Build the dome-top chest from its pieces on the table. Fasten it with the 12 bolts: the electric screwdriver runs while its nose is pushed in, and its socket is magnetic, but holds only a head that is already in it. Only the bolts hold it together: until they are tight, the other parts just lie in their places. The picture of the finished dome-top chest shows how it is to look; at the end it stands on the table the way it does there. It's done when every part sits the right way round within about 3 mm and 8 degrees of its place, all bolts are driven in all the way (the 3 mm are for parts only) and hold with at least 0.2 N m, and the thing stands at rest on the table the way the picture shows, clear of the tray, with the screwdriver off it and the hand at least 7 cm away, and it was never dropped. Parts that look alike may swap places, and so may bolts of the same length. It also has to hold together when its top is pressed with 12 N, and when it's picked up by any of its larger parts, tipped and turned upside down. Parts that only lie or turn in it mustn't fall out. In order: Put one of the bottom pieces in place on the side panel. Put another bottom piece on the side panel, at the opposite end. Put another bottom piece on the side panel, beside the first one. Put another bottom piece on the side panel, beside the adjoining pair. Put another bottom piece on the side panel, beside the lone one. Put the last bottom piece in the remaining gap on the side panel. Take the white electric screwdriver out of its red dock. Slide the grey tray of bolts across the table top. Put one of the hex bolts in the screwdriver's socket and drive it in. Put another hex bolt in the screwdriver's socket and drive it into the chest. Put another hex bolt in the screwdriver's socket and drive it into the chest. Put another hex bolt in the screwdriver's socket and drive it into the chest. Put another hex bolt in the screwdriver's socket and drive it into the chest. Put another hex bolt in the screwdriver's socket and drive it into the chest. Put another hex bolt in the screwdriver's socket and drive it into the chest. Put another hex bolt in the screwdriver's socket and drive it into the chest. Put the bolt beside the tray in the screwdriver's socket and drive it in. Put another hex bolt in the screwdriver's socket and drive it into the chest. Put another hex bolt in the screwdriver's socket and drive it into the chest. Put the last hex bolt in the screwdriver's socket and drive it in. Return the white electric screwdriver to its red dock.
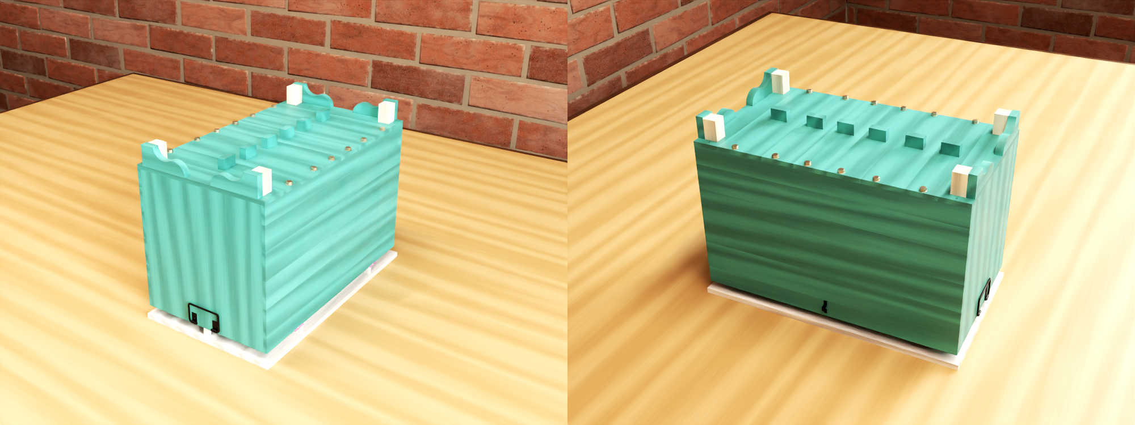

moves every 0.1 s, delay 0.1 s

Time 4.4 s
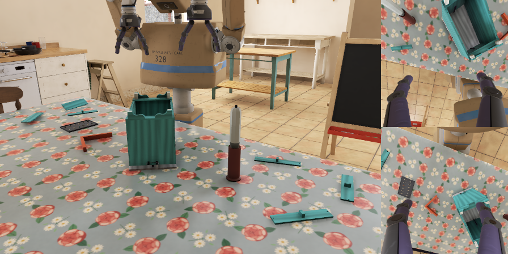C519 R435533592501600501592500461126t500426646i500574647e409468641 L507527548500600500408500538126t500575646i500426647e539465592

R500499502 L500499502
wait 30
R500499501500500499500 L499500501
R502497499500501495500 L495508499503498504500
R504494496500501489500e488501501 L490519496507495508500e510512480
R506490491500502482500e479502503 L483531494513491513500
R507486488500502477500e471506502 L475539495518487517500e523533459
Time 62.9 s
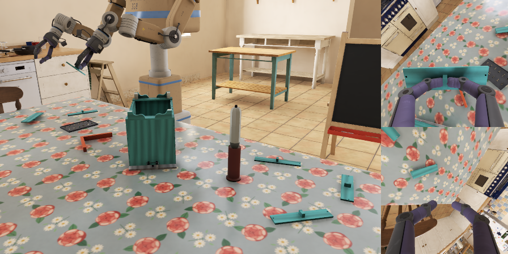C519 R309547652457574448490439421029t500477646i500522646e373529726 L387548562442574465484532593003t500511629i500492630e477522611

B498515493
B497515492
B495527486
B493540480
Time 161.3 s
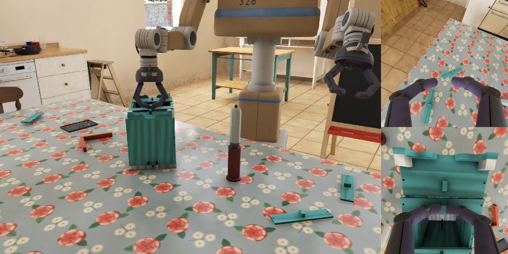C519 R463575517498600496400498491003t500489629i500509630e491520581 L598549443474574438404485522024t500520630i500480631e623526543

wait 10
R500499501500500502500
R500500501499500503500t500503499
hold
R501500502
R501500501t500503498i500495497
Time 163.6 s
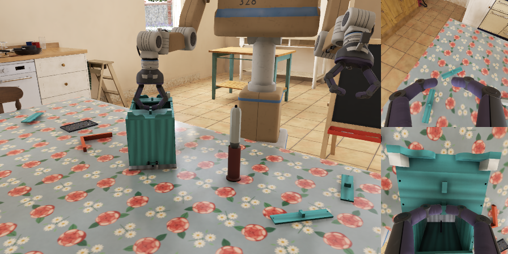C519 R462577516495600495401495491002t500489629i500507630e491521582 L598549443474574438404485522024t500520630i500480631e623526543

Rt500503499
Rt500504498
Ri500495497
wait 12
Rt500503499i500496498
R500498502t500501500i500499500
Rt500498500i500502500
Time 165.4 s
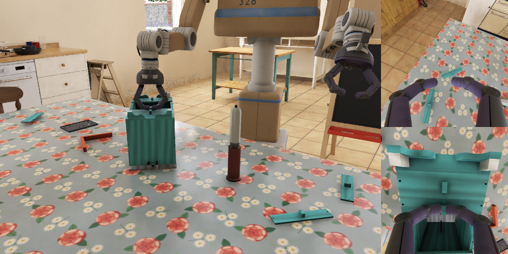C519 R463577516495600495401495491001t500489630i500507630e491521582 L598549443474574438404485522024t500520630i500480631e623526543

Rt500490501i500510500
Rt500487500i500514500
Rt500491500i500511500
Rt500495500
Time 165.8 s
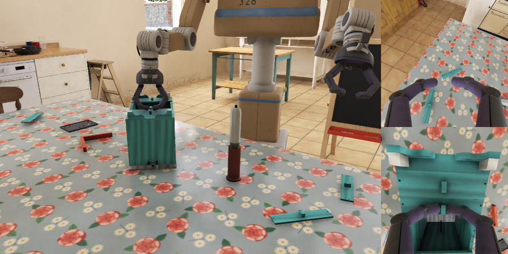C519 R462577516495600495401495491016t500482630i500514630e491521582 L598549443474574438404485522024t500520630i500480631e623526543

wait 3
Rt500500501
Rt500501501
hold
Rt500501500
Rt500501500
Rt500502500
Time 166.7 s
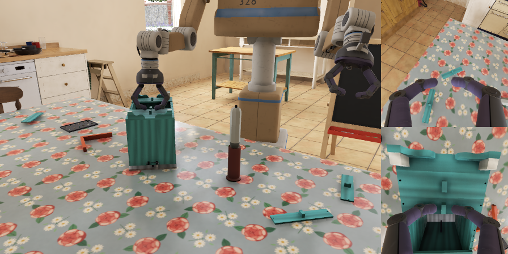C519 R462577516496600495401495491024t500480630i500520630e491521582 L598549443474574438404485522024t500520630i500480631e623526543

hold
hold
hold
hold
hold
hold
hold
hold
Rt500499500
hold
hold
hold
hold
hold
hold
hold
Rt500500501
hold
hold
Rt500499501
hold
hold
hold
hold
Rt500499500
hold
hold
hold
hold
hold
hold
hold
hold
hold
Rt500499501
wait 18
Rt500500501
hold
hold
hold
Rt500499500
hold
hold
hold
hold
hold
hold
hold
hold
hold
hold
R501496501
R501489501
R501481500499500501500
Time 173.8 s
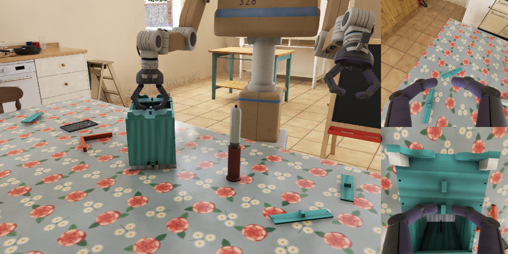C519 R462576517496600495401495491025t500479630i500520630e491521582 L598549443474574438404485522024t500520630i500480631e623526543

R500476498495500502500
R500473492489500503500t500501500
R500471481482500504500
R500469471476500506500
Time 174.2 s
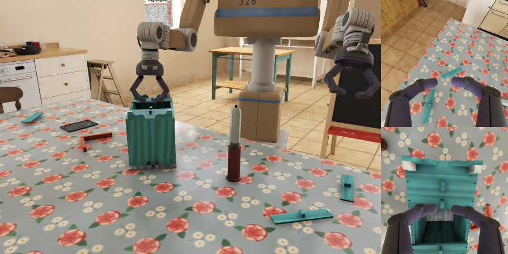C519 R462568515493599488401492491025t500479630i500520630e492522583 L598549443474574438404485522024t500520630i500480631e623526543

R500470466474499507500
R500471466475499507500
R499472467477499506500
R499475471479500505500
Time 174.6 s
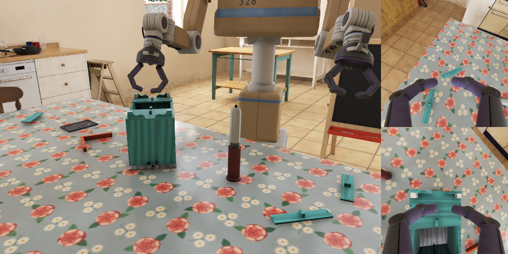C519 R462557501486589456402482495024t500480630i500520630e497525585 L598549443474574438404485522024t500520630i500480631e623526543

R499481479483500504500
R500487488488500503500
R500493495
hold
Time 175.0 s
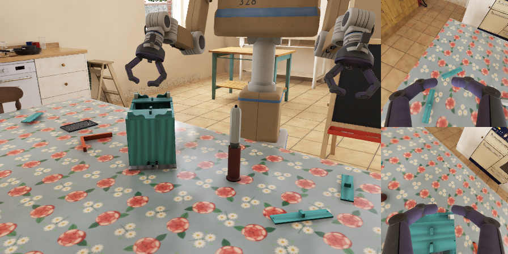C519 R461549491482575437403476500024t500480630i500520630e500526585 L598549443474574438404485522024t500520630i500480631e623526543

hold
hold
hold
B500501498
B501506487
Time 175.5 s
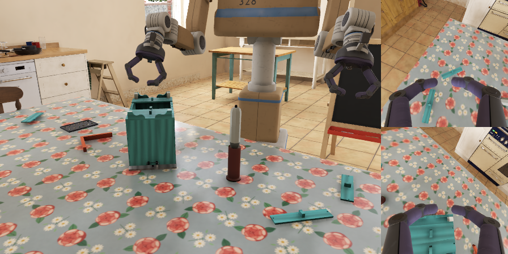C519 R461548490481574435403476500024t500480630i500520630e501526586 L598549443474574438404485522024t500520630i500480631e623526543

B503514469
B505522451
B506527440
B507529436
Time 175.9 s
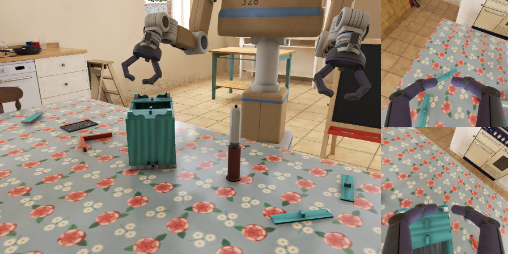C519 R456548499475574438403476510024t500480630i500520630e504526589 L587549439468574441406485531024t500520630i500480631e622526537

B507527440
B505521452
B503514469
B501507484
